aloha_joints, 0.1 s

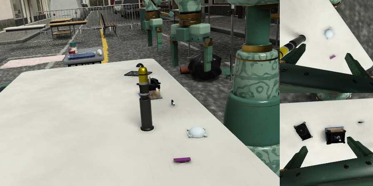R joints 40 16 -67 64 70 -87 59, 435 -129 228, 0 1 -100, -18 98 1, 110. L joints 36 44 -63 69 81 -76 79, 419 361 233, 1 -1 -100, -57 82 -1, 110. Torso joints 645. Base. Camera 678 1183 428, -11 -95 -31, -99 14 -8
[0.626, 0.767, -1.098, 1.210, 1.406, -1.322, 1.385, 1.00, 0.690, 0.286, -1.163, 1.114, 1.217, -1.513, 1.026, 1.00, 0.645, 0.000, 0.000, 0.000]

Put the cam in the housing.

[0.602, 0.745, -1.051, 1.189, 1.382, -1.339, 1.371, 1.00, 0.675, 0.261, -1.128, 1.083, 1.188, -1.528, 1.010, 1.00, 0.619, 0.000, 0.000, 0.000]
